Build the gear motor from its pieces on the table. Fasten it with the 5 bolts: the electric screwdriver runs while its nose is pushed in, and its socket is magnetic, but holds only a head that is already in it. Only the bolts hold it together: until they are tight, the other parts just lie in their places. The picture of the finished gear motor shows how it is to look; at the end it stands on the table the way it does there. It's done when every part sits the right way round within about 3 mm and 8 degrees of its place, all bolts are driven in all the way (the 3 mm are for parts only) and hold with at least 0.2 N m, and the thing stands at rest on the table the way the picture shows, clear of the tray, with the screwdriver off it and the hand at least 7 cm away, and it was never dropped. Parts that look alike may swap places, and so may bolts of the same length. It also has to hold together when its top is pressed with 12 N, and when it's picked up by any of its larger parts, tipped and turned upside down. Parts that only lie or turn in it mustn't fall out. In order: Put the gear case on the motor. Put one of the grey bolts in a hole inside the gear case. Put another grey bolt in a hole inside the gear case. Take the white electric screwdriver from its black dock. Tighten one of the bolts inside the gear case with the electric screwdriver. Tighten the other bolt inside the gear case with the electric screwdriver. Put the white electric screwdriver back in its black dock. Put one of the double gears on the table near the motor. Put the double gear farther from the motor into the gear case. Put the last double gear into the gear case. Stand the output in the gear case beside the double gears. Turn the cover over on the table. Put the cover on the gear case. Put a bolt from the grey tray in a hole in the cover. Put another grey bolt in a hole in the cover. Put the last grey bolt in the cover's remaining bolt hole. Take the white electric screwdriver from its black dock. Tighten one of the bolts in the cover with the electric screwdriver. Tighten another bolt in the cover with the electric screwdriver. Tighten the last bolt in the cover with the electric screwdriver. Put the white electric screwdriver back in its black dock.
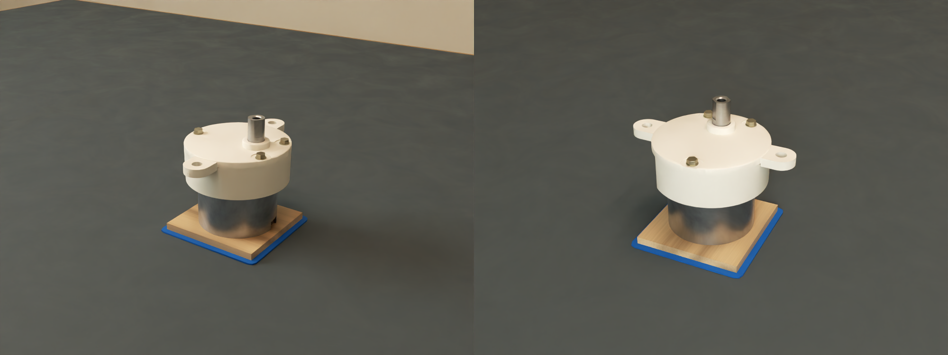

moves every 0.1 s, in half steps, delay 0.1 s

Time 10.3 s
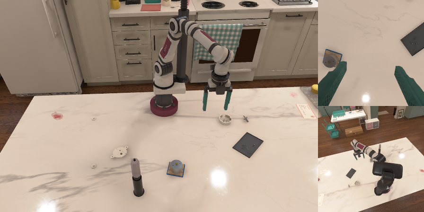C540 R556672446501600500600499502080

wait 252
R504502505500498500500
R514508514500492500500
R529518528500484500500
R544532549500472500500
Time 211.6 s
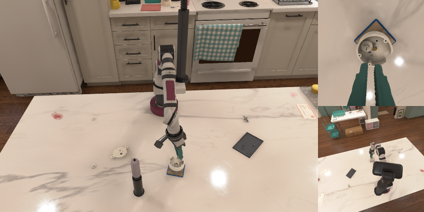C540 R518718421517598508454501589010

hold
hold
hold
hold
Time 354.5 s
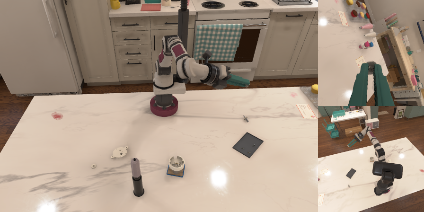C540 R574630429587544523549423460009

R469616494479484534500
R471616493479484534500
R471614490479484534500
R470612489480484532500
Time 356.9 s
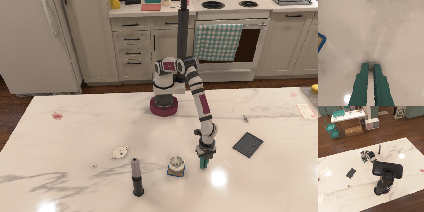C540 R546741422501600499596500528009

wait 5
R500500500500500500515
R500500500500500500509
hold
hold
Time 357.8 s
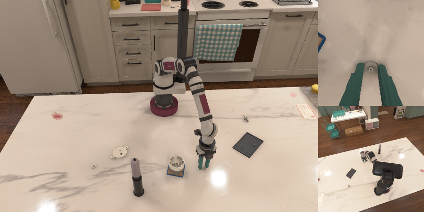C540 R546741422501600499596500528024

hold
hold
R500498500
R500482500
R499466498
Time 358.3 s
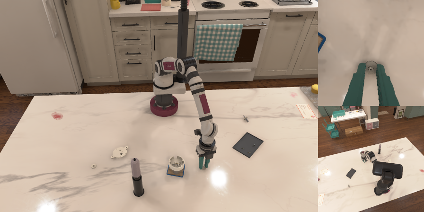C540 R546741422501600499596500528018

R499470498
hold
hold
hold
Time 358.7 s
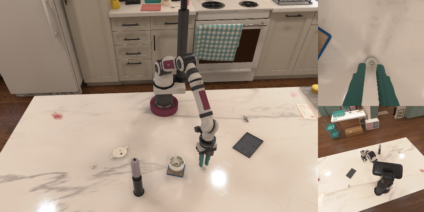C540 R546736421501600499596500528018

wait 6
R493492501500502500500
R483482501500504500500
R466466500500510500500
R446450501500514500500
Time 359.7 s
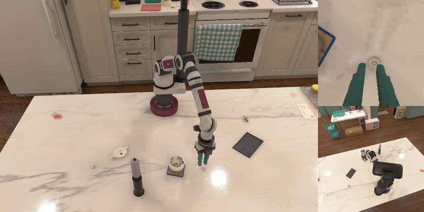C540 R544734422501600499596500527018

R429440502500518500500
R417438507501520502500
R411442509501522502500
R408446509501524502500
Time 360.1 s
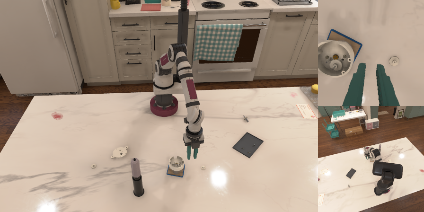C540 R529722422501600499599499514018

R408452509501526502500
R406456509501526502500
R404460507501526502500
R403464508501528502500
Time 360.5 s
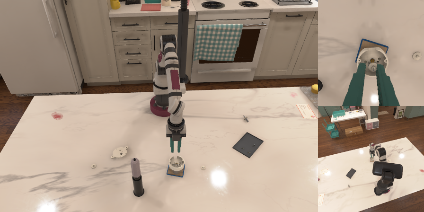C540 R510712424501600498600498496018

R401468510503530503500
R397474511503530503500
R394480507501528502500
R393490509501528502500
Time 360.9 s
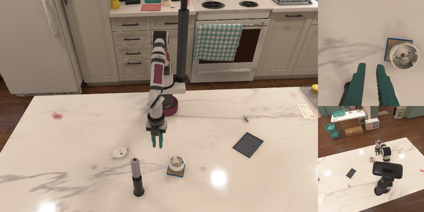C540 R490706426501600499597499476018

R391500507501530502500
R390506506500530503500
R390514506500528503500
R394520507500528503500
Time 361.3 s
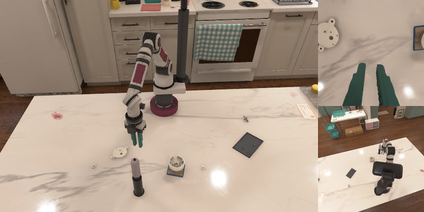C540 R468706427501600499590498457018

R396526506500526503500
R395530505500526503500
R393536503501524502500
R395540502500524503500
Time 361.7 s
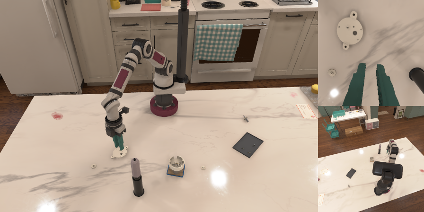C540 R447711428501600499581499441018

R399546504500522503500
R404552507500520503500
R413556508500518503500
R420558507500518503500
